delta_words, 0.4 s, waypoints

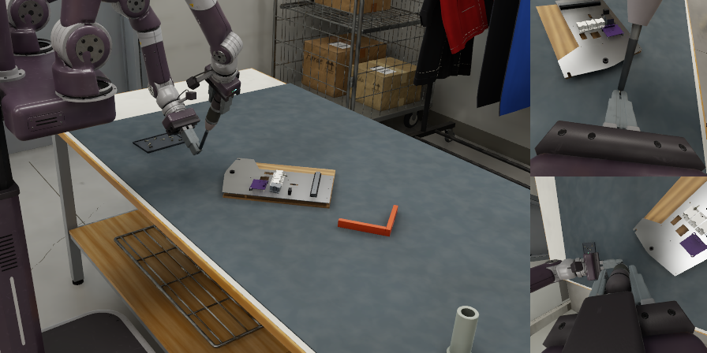R -110 611 1647, -12 84 54, 66 47 -59, 38. L -183 782 1715, 51 67 -54, -73 -1 -69, 1. Base. Camera 845, 1 45 89, 100 -2 0

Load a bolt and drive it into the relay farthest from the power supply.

R up 4 tipaway 0 close 9 L right 2 up 1 near 1 tipaway 0 close 1 B500500500
